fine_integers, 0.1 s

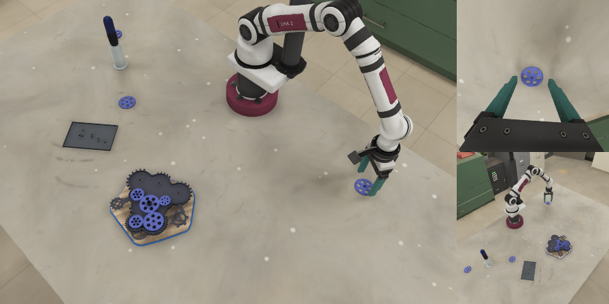R 39 459 35, -1 0 -100, -57 -82 0, 66. Camera 731 574 1024, -42 -39 -82, -68 73 0
3896,45873,3489,-29974,9385,108,6640

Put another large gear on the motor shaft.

3902,46015,2789,-29932,9516,108,6640
